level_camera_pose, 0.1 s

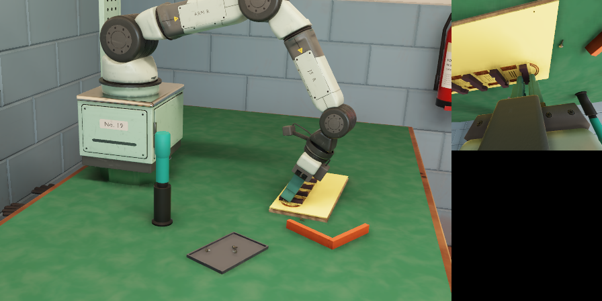R 177 517 1281, -42 89 17, -36 0 -93, 13. Camera 552, 1 31 95, 100 -4 0
R544629570458589517464500407013

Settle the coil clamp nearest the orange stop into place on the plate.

R544629570458589517464500407011
